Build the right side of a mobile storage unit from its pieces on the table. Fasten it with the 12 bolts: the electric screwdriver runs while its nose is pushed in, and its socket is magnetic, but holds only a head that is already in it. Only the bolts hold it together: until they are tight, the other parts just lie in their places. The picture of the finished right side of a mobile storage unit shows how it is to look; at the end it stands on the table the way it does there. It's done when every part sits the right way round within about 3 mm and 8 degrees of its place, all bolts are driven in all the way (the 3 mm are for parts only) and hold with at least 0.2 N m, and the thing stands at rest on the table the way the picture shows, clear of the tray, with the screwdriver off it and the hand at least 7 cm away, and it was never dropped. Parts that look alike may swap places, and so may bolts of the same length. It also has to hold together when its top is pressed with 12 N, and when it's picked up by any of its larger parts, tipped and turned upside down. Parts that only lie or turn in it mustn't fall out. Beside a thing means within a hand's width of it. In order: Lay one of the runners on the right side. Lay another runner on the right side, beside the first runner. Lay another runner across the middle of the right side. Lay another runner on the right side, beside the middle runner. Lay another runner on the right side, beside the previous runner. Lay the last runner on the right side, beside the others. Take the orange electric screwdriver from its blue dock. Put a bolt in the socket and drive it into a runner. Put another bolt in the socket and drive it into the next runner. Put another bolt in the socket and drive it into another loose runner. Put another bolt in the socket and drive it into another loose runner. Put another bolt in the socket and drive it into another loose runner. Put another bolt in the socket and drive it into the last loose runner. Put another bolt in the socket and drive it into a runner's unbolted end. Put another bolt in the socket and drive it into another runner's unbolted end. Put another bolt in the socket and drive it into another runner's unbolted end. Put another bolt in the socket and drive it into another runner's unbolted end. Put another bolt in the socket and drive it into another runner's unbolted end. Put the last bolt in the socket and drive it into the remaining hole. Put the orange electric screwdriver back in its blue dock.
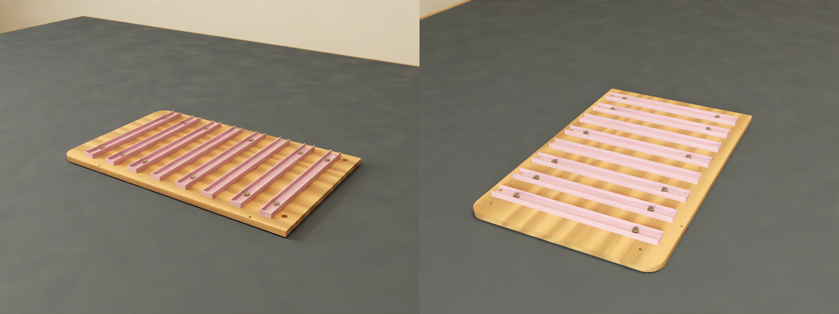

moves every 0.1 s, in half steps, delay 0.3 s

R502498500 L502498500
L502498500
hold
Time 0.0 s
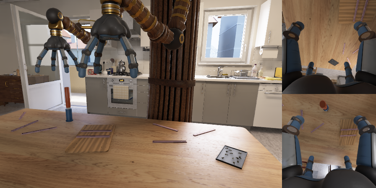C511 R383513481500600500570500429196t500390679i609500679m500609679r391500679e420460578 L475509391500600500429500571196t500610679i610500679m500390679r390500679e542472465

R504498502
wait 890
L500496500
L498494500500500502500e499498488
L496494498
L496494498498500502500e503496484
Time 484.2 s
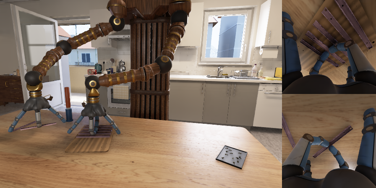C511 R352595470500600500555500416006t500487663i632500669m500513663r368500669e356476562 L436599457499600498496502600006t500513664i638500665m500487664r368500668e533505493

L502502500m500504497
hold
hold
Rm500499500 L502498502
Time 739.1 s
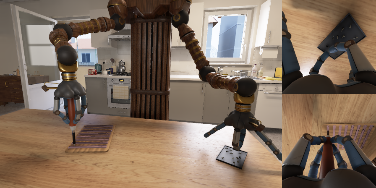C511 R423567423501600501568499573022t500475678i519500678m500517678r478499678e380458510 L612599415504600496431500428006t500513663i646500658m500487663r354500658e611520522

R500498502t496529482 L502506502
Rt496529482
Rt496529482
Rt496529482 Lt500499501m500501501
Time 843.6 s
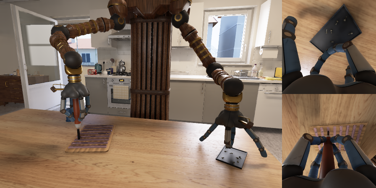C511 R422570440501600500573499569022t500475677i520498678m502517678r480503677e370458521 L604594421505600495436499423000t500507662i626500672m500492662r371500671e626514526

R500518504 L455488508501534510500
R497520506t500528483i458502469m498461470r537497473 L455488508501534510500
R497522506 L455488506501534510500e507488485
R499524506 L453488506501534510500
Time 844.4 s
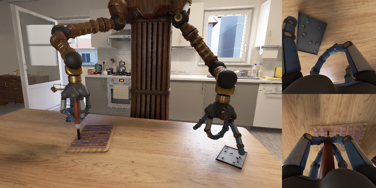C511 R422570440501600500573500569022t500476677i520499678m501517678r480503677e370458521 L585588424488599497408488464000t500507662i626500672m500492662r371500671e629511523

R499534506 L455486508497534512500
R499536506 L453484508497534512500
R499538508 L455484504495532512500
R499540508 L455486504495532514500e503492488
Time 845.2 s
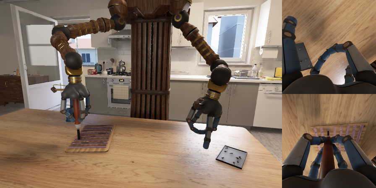C511 R422571440501600500573500569022t500476677i520499678m502517677r480503676e371459521 L566582426470595502406470515000t500507662i626500672m500492662r371500671e630509519

L455490506491530513500e499496490
L455488506491530513500
R497548508 L455488508491530513500
L453488508489530513500
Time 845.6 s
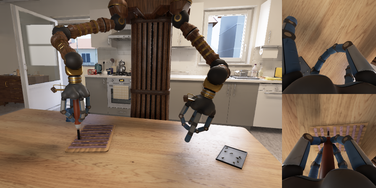C511 R422571440501600500573499569022t500476677i520499678m502517677r480504676e371459520 L555580428461592504416463540000t500507662i626500672m500492662r371500671e629509518

L453488508487530513500
L453490508489530515500
L453490506489530515500
R499548508 L455488506487528515500e495500492
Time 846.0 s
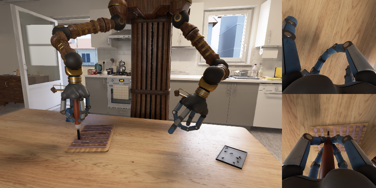C511 R422571440501600500573499569022t500476677i520499678m502517677r480504676e371459520 L544577430453588506434460564000t500507662i626500672m500492662r371500671e627509516

L455488508485528515500
L455490508485528515500
L453490508485528515500
Rm496461470 L453488506485528515500
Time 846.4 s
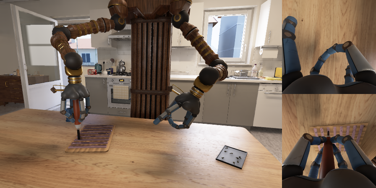C511 R422571440501600500573499569022t500476677i520499678m502517677r480504676e371459520 L535575431446584508453461579000t500507662i626500672m500492662r371500671e626509515

Ri458502469 L453488506483526515500
L453488506482526517500e490502495
L453488508482526517500
L455488508482524517500
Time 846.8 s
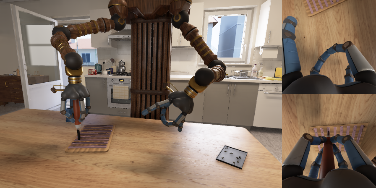C511 R422571440501600500572500569022t500476677i520498678m503517677r481505676e371459520 L525572433439578511475468592000t500507662i626500672m500492662r371500671e622511514

L453490508480524516500
L455492506480524516500
L455492506480524516500
L457492504481524514500
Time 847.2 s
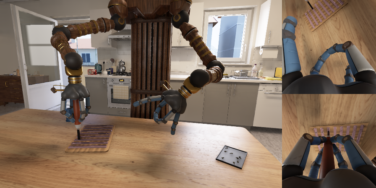C511 R422571440501600500572500569022t500476677i520498678m503517677r481505676e371459521 L514569435431571513501483598000t500507662i626500672m500492662r371500671e619512513

L461490505483522513500
L472492504489514511500e491498489
L482496502493508507500
L492498499
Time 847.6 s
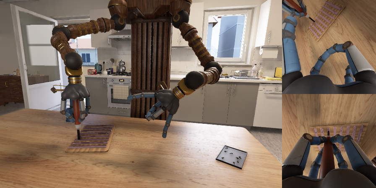C511 R422571440501600500572500569022t500476677i520498678m503517677r481505676e371459521 L505567436426565516519497598000t500507662i626500672m500492662r371500671e615513511

hold
L498500500500500500500
hold
hold
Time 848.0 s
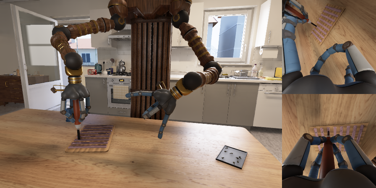C511 R422571440501600500572500569022t500476677i520498678m503517677r481505676e371459521 L504566436425564517521500598000t500507662i626500672m500492662r371500671e615513510

hold
hold
hold
R497548508500498498500
R497548510500492498500
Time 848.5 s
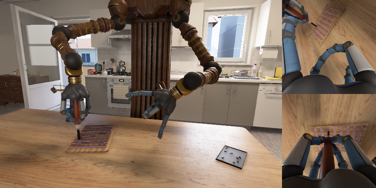C511 R422571440501600500572499569022t500476677i520498678m503517677r481505676e371459521 L504566436425564517522500598000t500507662i626500672m500492662r371500671e615513510

R497518508500490498500
R497444506e482464504
R498392502
R500416504
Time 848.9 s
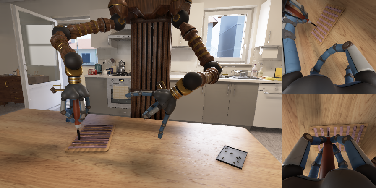C511 R422571440501600500569499572022t500475677i520498678m502517677r480504676e371459521 L504566436425564517521500598000t500507662i626500672m500492662r371500671e615513510

R503470508
Rr537497472
hold
hold
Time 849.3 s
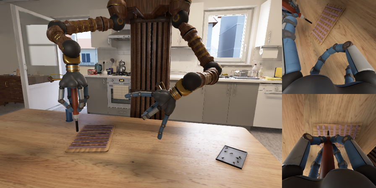C511 R421557440502600500569499573022t500475678i520498678m502517678r480504677e366450522 L503566436425564517521500598000t500507662i626500672m500492662r371500671e615513511

hold
Rm499461469
hold
hold
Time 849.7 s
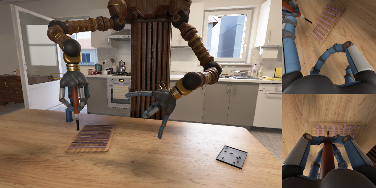C511 R421557440502600500569499572022t500475678i520498678m502517678r480504677e366450522 L503566436425564517522500598000t500507662i626500672m500492662r371500671e615513511

Ri458501469
hold
L500500502
hold
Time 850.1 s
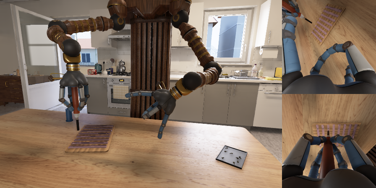C511 R421557440502600500569499572022t500475678i520498678m502517678r480504677e366450522 L503566436425564517522500598000t500507662i626500672m500492662r371500671e615513511

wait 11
R506494503500502496500
R512490505499504492500
R523486508497506484500
R537484509496510476500e490522523
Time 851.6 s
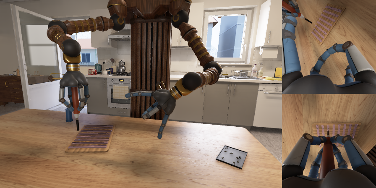C511 R422557440503600500569497572022t500475678i520498678m502517678r480504677e366451523 L503566436425564517522500598000t500507662i626500672m500492662r371500671e615513511

R543482512497512470500
R547480510497512468500
R545480510497514468500
R545480508497514466500
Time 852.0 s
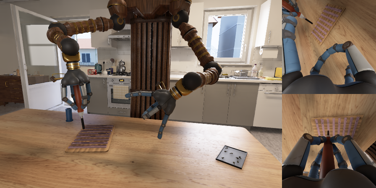C511 R428554441517599498572489568022t500475678i520498678m502517678r480504677e363455529 L503566436425564517522500598000t500507662i626500672m500492662r371500671e615513511

R545482508497512466500e499546534
R545482508499512466500
R547482508499512466500 L500500502502502500500
R547482508501510466500m499461470 L496500504502504500500
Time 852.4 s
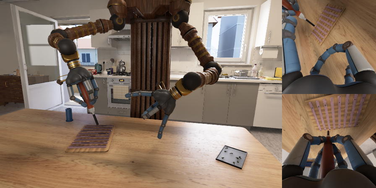C511 R441550443544590492574469560022t500475678i520498678m502517678r480504677e361465538 L503566436425564517522500598000t500507662i626500672m500492662r371500671e615513511

R547482510501510466500 L485500507
R547482510501512466500e519558532 L473500508
R543482510501510466500 L463500511
R539482507501508470500 L463498511
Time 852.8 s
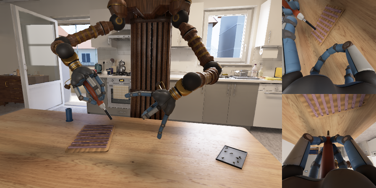C511 R450546444562578489569453555022t500475678i520498678m502517678r480504677e363477546 L502566436425564519523499597000t500507662i626500672m500492662r371500671e614513509

R532488507502508478500 L469498509
R520492506501504486500e513522507 L479500506500500500500
R510494503 L492500503
R504496502500500498500
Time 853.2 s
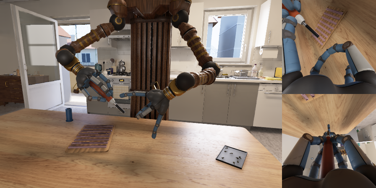C511 R460542445577561485560437549022t500475678i520498678m502517678r480504677e367488553 L494567438425564519523499597000t500507662i626500672m500492662r371500671e610513507

hold
hold
Ri458501468
hold
